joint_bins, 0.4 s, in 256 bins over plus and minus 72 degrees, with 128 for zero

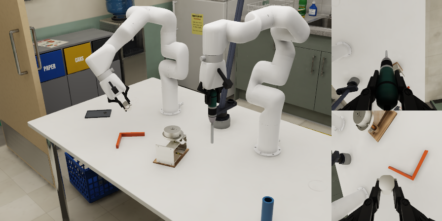R joints 6 -2 -14 127 25 79 -79, 420 -282 196, -28 47 -84, 81 -36 -47, 27. L joints -2 -26 8 118 3 87 81, 403 280 371, 1 1 -100, 97 -24 1, 33. Camera 1446 1161 953, -61 -67 -42, -73 69 -5

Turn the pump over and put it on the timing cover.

142 132 145 121 119 128 184 0 128 128 128 128 128 128 128 0
